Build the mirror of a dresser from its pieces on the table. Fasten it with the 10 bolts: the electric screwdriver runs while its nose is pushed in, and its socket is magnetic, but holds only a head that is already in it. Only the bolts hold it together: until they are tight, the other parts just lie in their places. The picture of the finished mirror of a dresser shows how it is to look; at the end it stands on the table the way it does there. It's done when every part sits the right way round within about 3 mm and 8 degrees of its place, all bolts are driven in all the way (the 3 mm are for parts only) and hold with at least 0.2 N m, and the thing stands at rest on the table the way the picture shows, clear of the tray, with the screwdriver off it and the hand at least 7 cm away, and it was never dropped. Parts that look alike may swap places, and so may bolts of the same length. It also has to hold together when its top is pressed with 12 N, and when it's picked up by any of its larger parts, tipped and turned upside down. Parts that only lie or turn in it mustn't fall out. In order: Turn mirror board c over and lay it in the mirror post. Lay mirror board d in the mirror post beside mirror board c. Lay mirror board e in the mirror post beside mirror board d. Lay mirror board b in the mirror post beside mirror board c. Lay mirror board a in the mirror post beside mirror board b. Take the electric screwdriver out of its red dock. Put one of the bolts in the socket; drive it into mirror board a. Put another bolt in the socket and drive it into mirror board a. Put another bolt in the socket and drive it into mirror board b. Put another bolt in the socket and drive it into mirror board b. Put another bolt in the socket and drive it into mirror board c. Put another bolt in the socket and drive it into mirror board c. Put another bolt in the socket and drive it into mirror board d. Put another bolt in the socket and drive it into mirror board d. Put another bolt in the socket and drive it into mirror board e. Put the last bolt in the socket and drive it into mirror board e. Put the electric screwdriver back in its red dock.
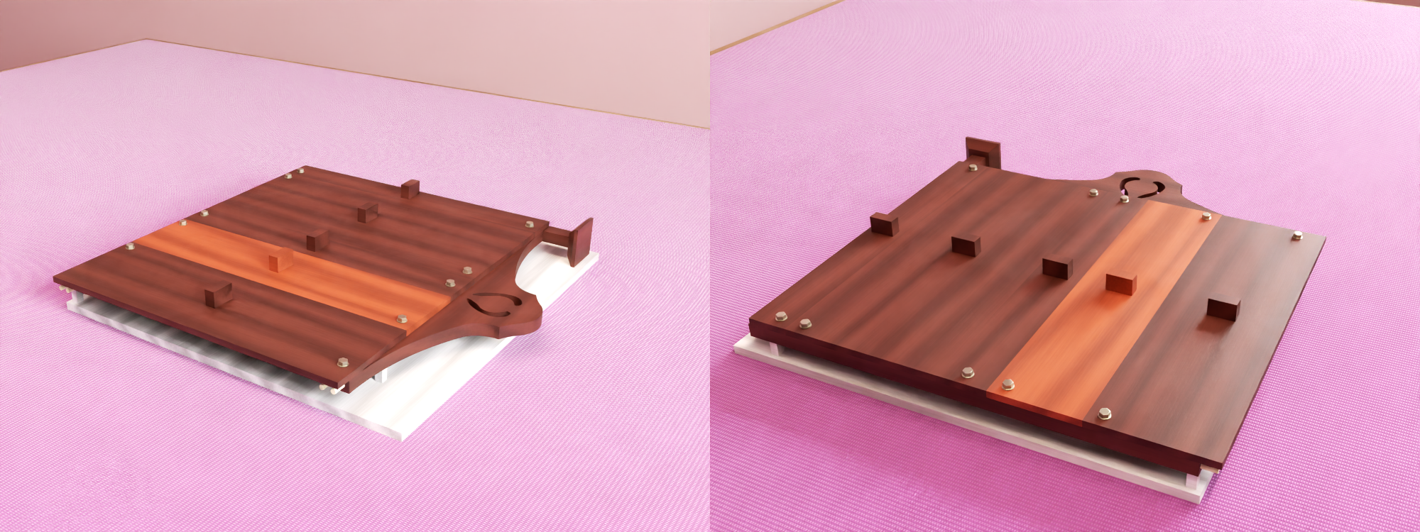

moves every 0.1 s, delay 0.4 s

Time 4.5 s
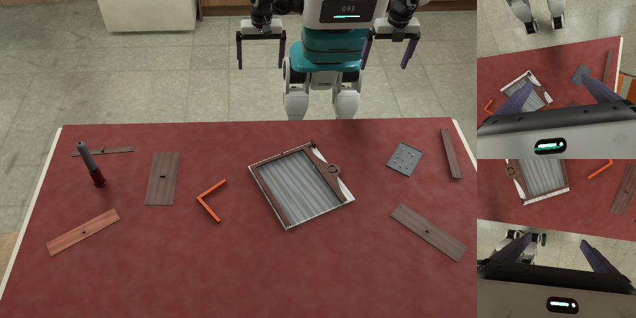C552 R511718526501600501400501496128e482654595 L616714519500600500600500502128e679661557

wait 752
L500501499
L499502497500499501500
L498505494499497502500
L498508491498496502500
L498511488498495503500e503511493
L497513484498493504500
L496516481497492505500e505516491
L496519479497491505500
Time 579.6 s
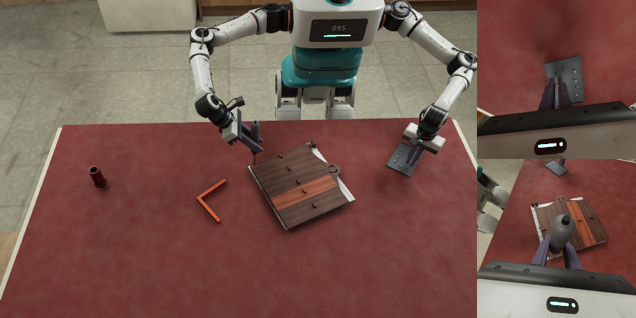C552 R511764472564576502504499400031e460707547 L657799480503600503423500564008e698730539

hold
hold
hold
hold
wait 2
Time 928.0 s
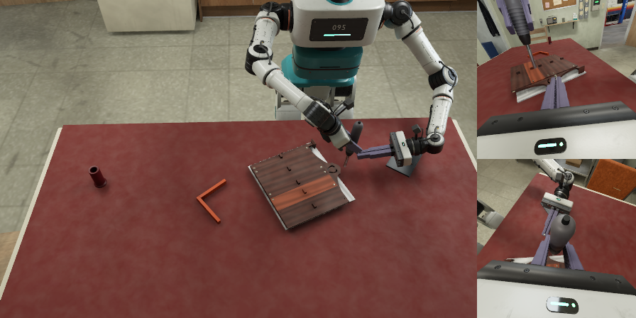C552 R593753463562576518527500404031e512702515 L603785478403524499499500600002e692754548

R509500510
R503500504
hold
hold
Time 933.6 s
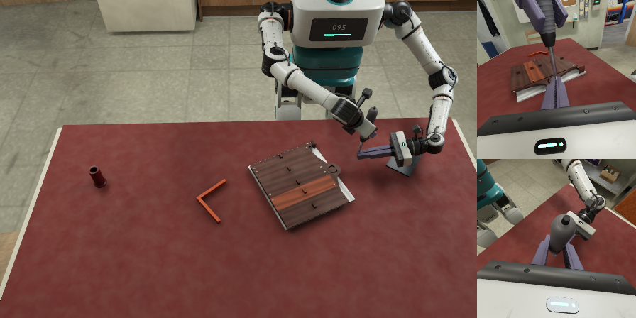C552 R607753480553576538559500419031e524704514 L603785478403524499499500600002e692754548

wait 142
L500500500500500500508
hold
hold
hold
hold
hold
R496499500 L503500501
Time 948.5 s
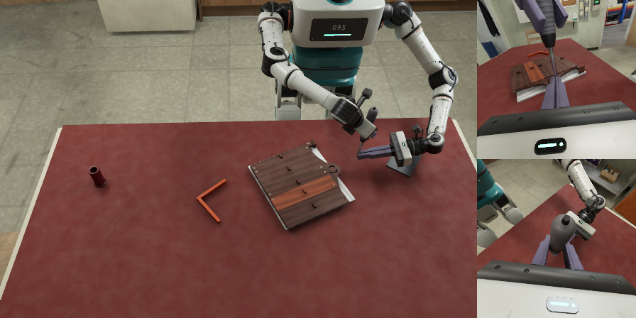C552 R607753480553576538559500419031e524704514 L603785478403524499499500600002e692754548

R490498500 L510498501
R482498495500504500500 L516498502500503496500
R474499486500510500500e472495503 L521501503499510489500
R468500476500515500500 L525503505498515484500
R465500470500519500500 L528504506498518480500
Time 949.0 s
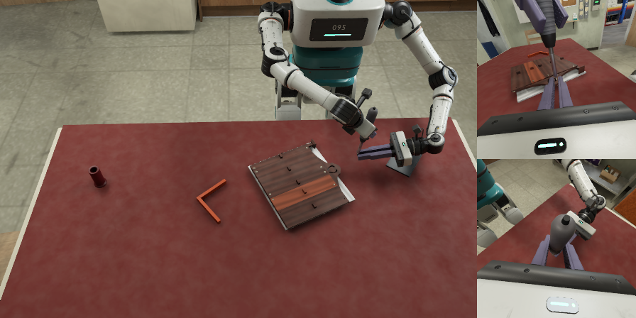C552 R607753480553576538559500419031e523704514 L604785478403524499499500600010e692754549

R463501468500521500500 L530504506496519479500
R461501467500522500500 L531504505494520479500
R461501467500522500500 L531504504492520479500
R461501467500522500500 L531503504491520479500
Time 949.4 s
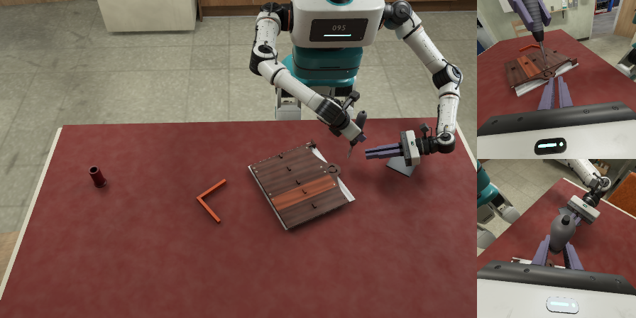C552 R598754476556576532550500413031e512702515 L611785479407535508509501600010e693748544

R461501467500523500500 L532503503489520480500
R461500467499523500500 L532503502488520482500
R461500466499522500500 L533503501487520483500
R461501465500522500500 L533502500485520484500
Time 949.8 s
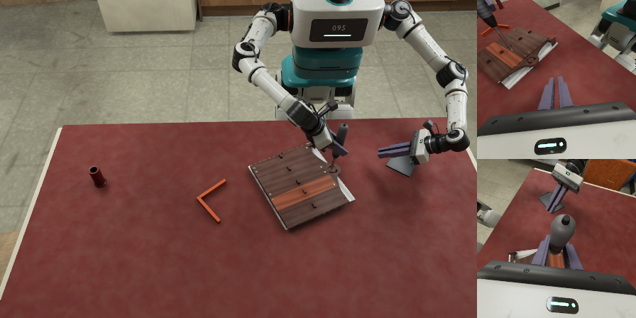C552 R579755459564576510515500401031e498702518 L627787482431566530540501591010e690737534

R460501466500522500500 L533502499484519485500
R460500467500522501500 L532501498483519486500
R459501467500522501500 L530502497483519488500
R460501468499522500500 L528504497483518490500
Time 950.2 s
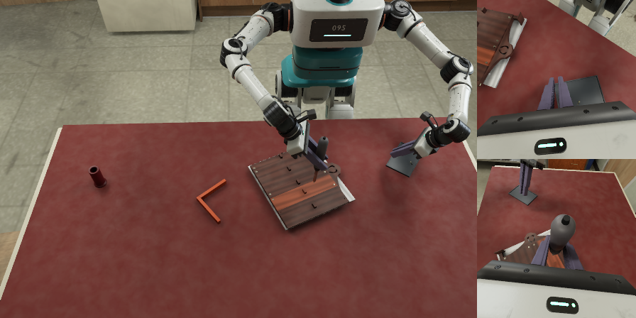C552 R562755445564576487481499402031e488701523 L641788483463587532566501575010e690729532

R465506473499519500500 L523510497486515492500
R476513482500513500500 L514520499491510495500e511501513
R487519491500507501500 L507525500495505498500
R496518497 L502521500
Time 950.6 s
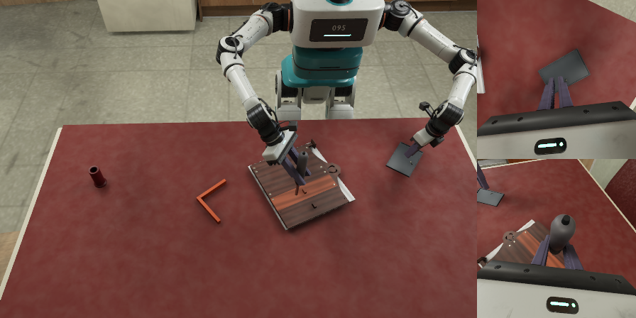C552 R546756431557576470453500412031e486701524 L653788482487598518584501555010e698725537

R499511500 L500513500
R500504501 L500505500
hold
hold
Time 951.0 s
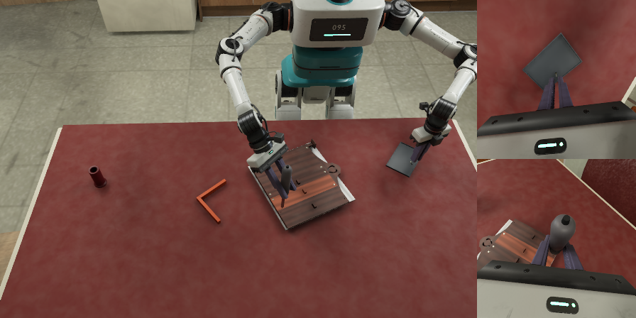C552 R533762421547576456432500427031e485703524 L662796481500600500593500537010e703725543

hold
hold
hold
hold
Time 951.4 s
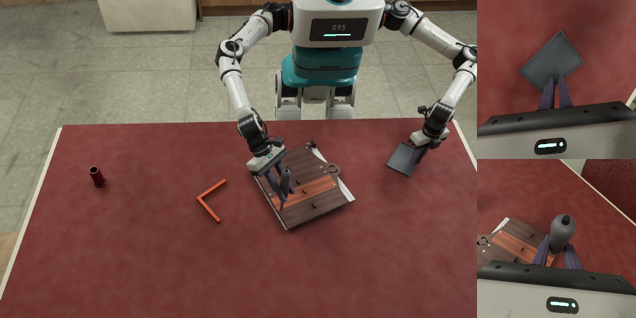C552 R532765421547576455432499427031e485704524 L662799481499600500593501537010e703726544

R500499500
hold
hold
hold
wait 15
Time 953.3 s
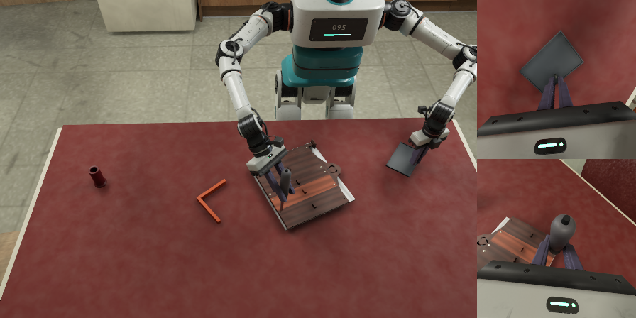C552 R532765421547576456432499427031e485704524 L662799481499600500593501537010e703726544

hold
hold
hold
hold
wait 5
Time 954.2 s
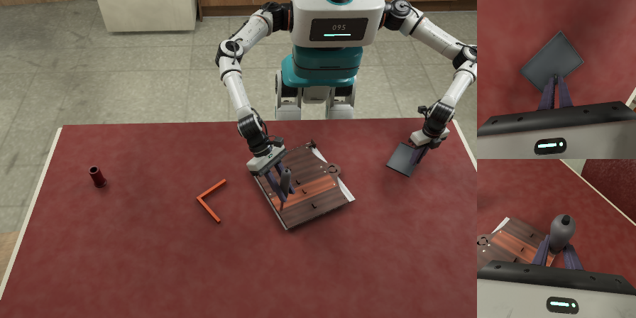C552 R532765421547576456432499427031e485704524 L662799481499600500593501537010e703726544

hold
hold
hold
hold
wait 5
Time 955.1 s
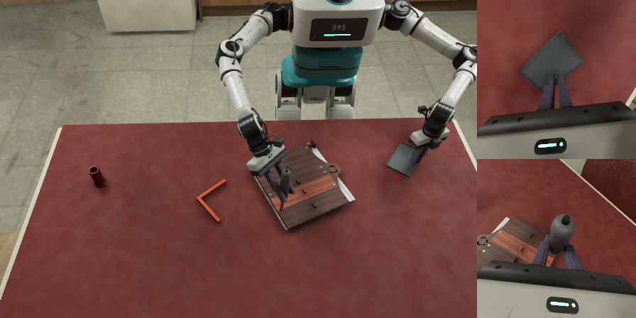C552 R532765421547576456432499427031e485704524 L662799481499600500593501537010e703726544

hold
hold
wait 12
L499501502
R500501500 L498502506
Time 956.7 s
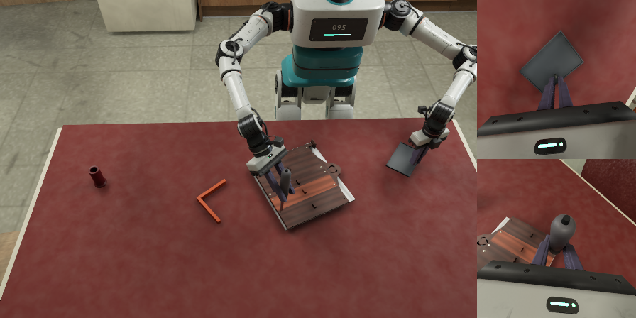C552 R532765421547576456432499427031e485704524 L662799481499600500593501537010e703726544

R500503500 L497503509500501500500
L496504510
R500501500 L496505509500501500500
L498507506
R500500500 L499508502
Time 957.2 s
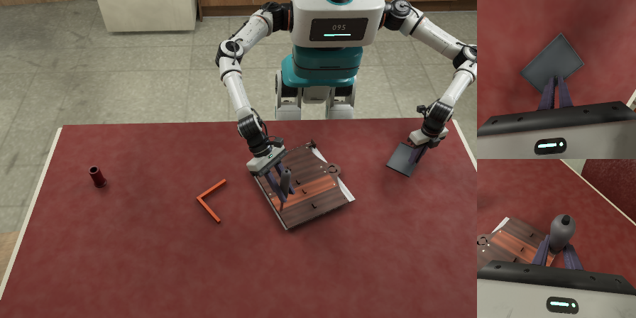C552 R532766421547576456432499427031e485705524 L661800482499600500593501537010e704727544

R500500501 L499506501
R500501501 L500503500
hold
R500501500 L500501500500500500497
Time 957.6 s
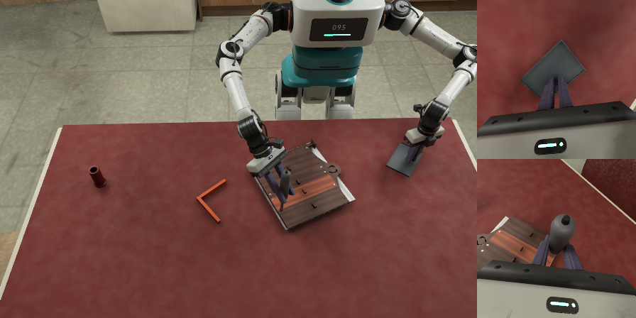C552 R532767421547576456432499427031e485705524 L660802486500600500594501535010e705727546

R500502500
R500502500
R500501500 L500500500500500500506
hold
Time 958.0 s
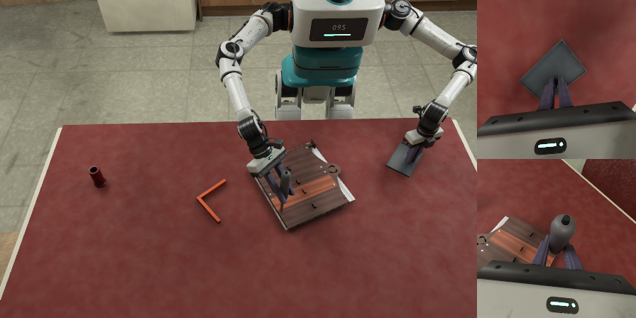C552 R532767421547576456432499427031e485706524 L660804486499600500594501535010e704728546

L500500500500500500506
hold
hold
hold
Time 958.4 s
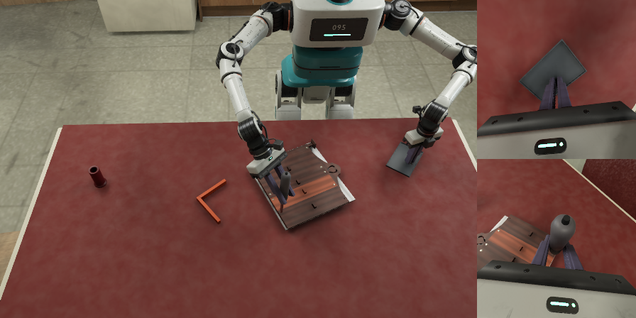C552 R533769421547576456432499427031e486706524 L660804486500600500594500535007e704728546

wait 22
R500500501 L500497501
R500503501 L500493501
R500505500 L495492503
R500508500 L489495506
R500508500 L488500506
L492504504
R500507500 L495506502
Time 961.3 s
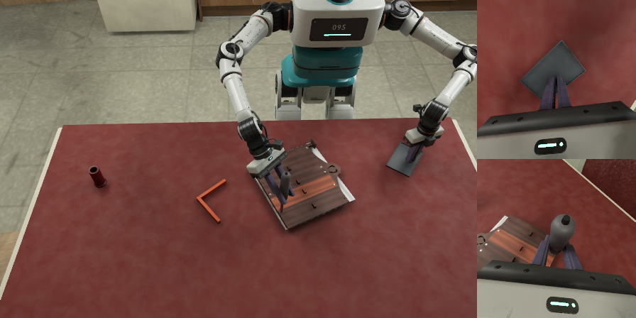C552 R532769421547576455432499427031e485706524 L660802486500600500593501535006e705728546

L498506500500499500500
L500505499
L500503499500500500514
L500501500500500500506
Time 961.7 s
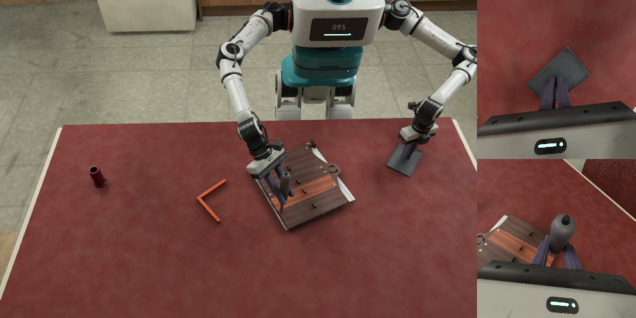C552 R532769421547576455432499427031e486707524 L656802488500600500594500535006e704728545

R500507500
L500500500500500500496
hold
hold
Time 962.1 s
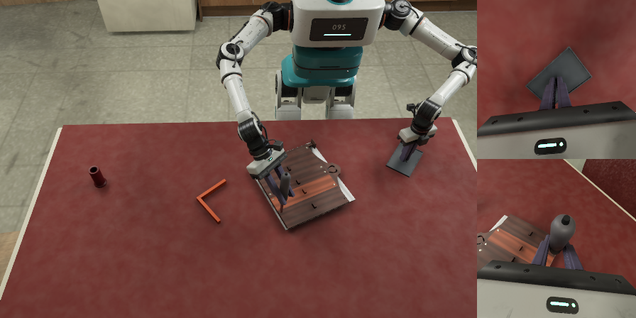C552 R532770421547576455432499427031e486707523 L655804488500600500593500536006e704729545

L500500499
L500497499501500500497
L499493499
L501491496499500500496
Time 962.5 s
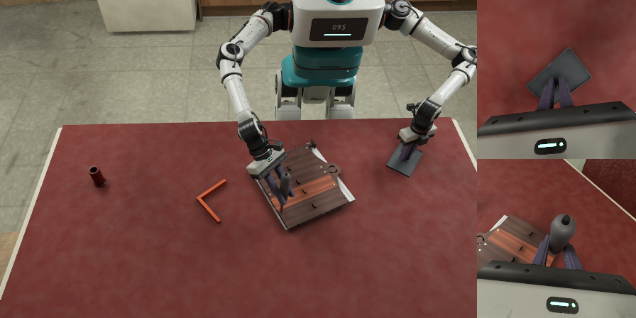C552 R532770421547576455432499427031e486707523 L655804488500600499593501536012e704729545

L503491490497500499497
L505493487497500498500
R500507500 L504495488497500499500
L502498493
